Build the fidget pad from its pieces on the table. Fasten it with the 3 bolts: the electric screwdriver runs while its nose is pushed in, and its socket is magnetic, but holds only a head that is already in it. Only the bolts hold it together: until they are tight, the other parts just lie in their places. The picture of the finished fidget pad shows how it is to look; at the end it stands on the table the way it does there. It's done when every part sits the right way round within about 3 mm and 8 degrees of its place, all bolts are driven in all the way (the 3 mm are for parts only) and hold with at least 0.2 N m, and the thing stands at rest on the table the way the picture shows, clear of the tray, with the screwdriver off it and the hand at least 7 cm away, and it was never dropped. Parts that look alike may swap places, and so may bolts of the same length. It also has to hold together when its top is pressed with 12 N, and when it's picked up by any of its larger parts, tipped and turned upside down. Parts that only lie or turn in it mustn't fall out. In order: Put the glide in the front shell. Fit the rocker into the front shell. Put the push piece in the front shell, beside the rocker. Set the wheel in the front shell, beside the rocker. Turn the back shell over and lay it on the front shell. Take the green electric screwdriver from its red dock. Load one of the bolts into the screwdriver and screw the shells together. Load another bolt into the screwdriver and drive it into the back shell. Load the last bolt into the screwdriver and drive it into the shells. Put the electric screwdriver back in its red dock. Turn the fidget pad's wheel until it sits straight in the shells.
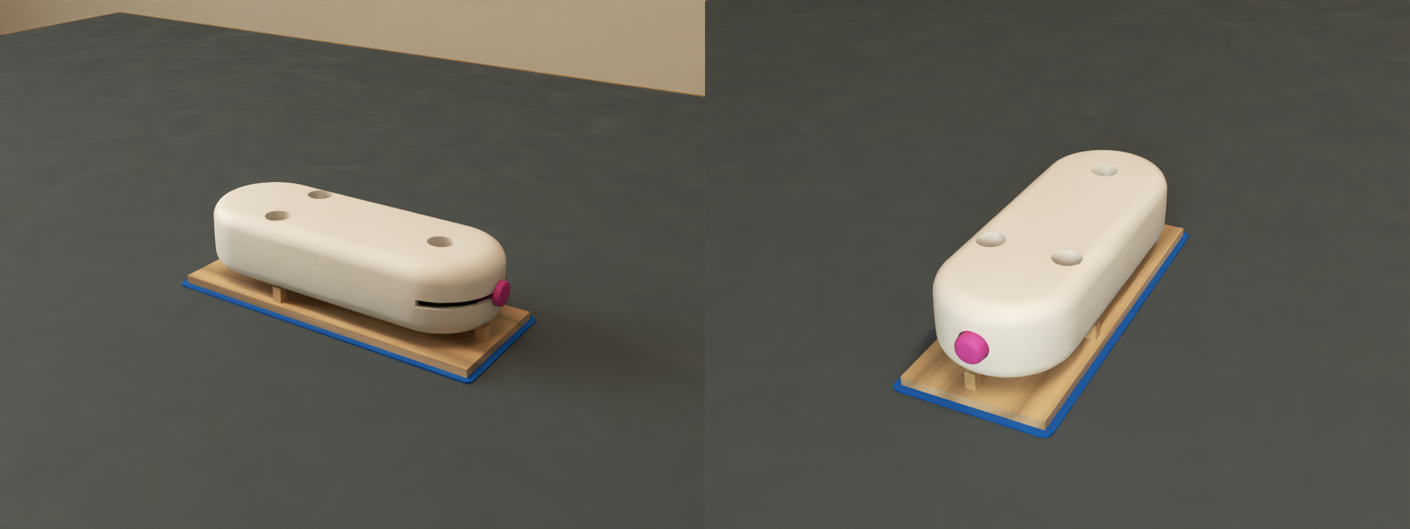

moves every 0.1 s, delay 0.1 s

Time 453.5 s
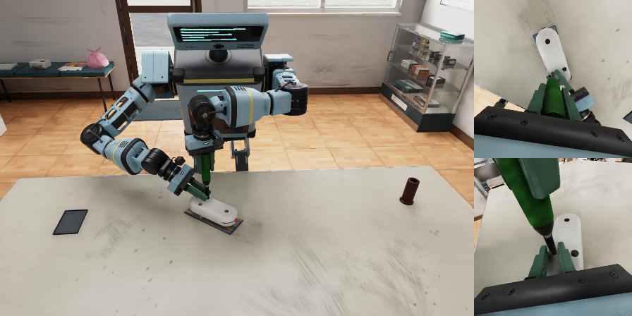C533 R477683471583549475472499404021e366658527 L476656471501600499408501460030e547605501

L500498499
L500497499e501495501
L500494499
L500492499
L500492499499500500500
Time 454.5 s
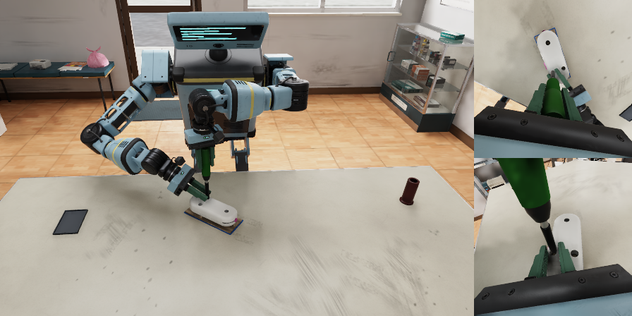C533 R477683471583549475472499404021e366658527 L476650471501600499408500460030e547601501

L500496500
hold
hold
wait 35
R500506501 L500499500
R500505501 L500496500
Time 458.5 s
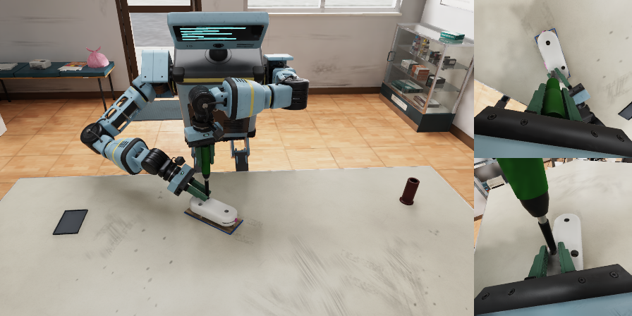C533 R477683471583549475472498404021e367658527 L476649471501600499408500460030e547600501

R500503501 L500491500
R496498502 L500483499
R491491504 L500476499
R485484505 L501471500
R478482506 L504470502500499500500
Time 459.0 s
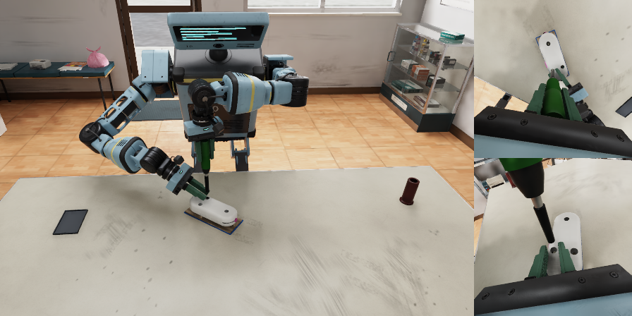C533 R475681471583550475472499404021e365656528 L476642470501600499408500460030e546597502

R470483505 L513474503500496500500e510484505
R464485504 L524482503500493500500
R459486501 L535490504500490500500
R456486499 L543495505500488500500
R454489499 L548499505501487500500
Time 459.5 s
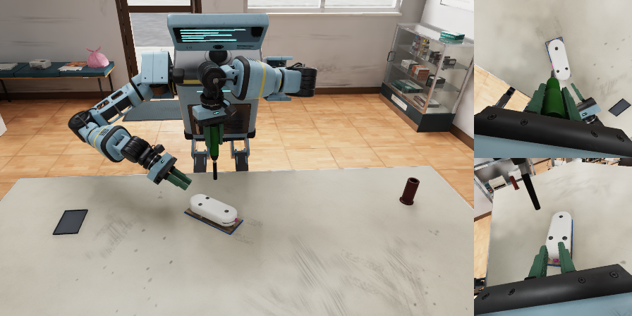C533 R458672474583550475472500404021e353647536 L486631472501600498413500451030e554591504

R451490500 L549500504501486500500e544500511
R452492501 L548500504501486500500
R453493501 L549500504500487500500
R463495501 L550501504500487500500
R476496501 L551499503500486500500e539502521
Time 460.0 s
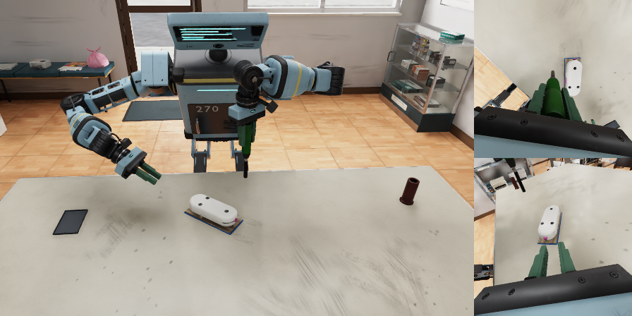C533 R432667474583550475472500404021e342635551 L512631474500600499427500431030e578592510

R488498500 L551499502501486500500
L551498503501487500500
L550499504500487500500
L550501504500486499500e530504525
L550501503500486499500
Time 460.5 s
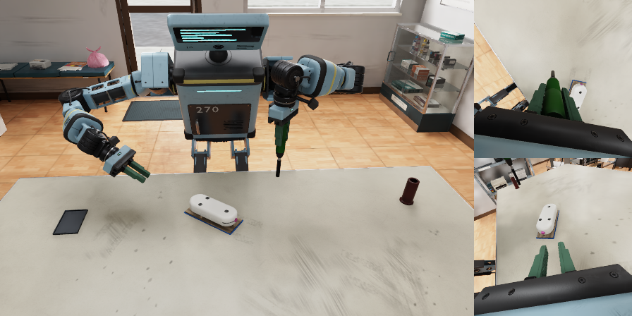C533 R426666474583550475472500404021e340632554 L542631476500600499449500414030e601596525

L548500503500487500500
L548501503500487500500
L549500503500486500500e520504525
L548499503500486500500
L548497503500487500500
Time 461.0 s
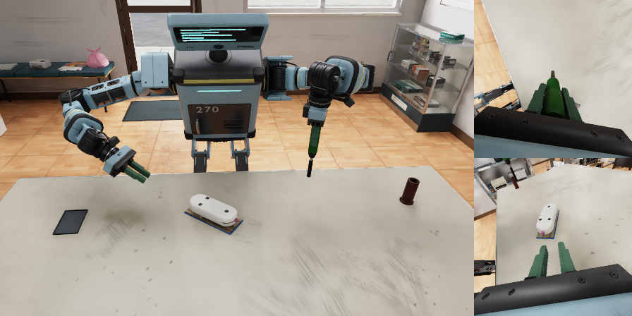C533 R426666474583550475472500404021e340632554 L568632477500600500473500404030e613599538

L548497504500487499500
L549500505500486499500
L548501505500487500500e511503520
Re500496500 L548502505500487500500
L547501504500486500500
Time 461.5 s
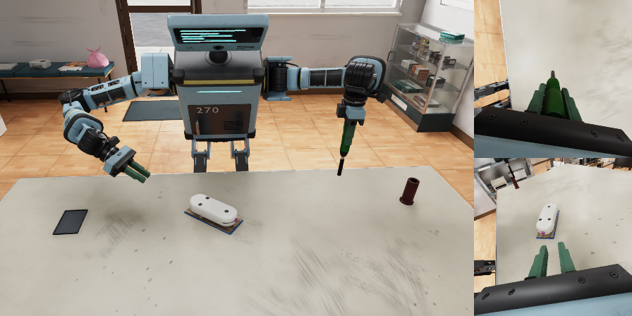C533 R426666474583550475472500404021e340632554 L595632479500600500497500400030e620601549

L547500505500486499500
L547500505500487499500
L547499505500487500500
L549500504500486500500
L549501503500487499500
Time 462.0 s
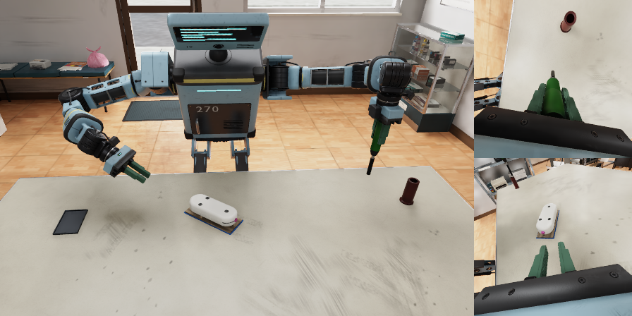C533 R426666474583550475472500404021e340631554 L618632482501600500520500402030e622603554

L549501502500487499500
L549501503500486500500
L549502504500487500500
L548503505500488499500e496494491
Re500500500 L539504504500489499500
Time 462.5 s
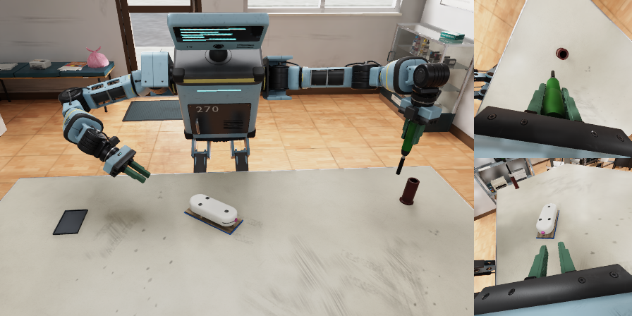C533 R426666474583550475472500404021e340631554 L645634483500600501544501410030e622603552

L529506503499492499500e495497492
L517508502500495499500
L507502500
L501503499
hold
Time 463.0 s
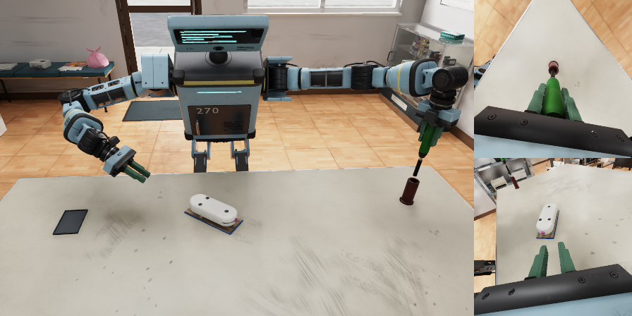C533 R426666474583550475472499404021e340632554 L658637485501600501555500417030e620602549

hold
hold
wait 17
L500501500
L500502500
L500506500
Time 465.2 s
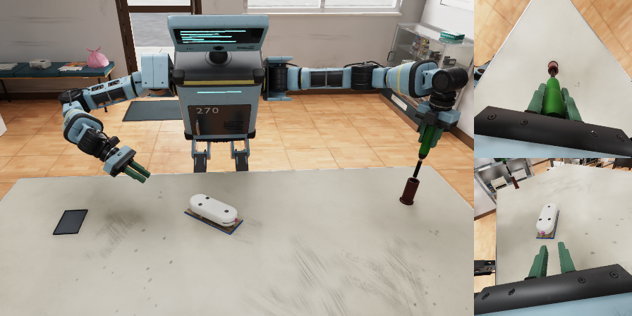C533 R426666474583550475472500404021e340632554 L658638485501600501555500417030e620602549

L500510499
L501514499
L501516500
L501519501
L500522501
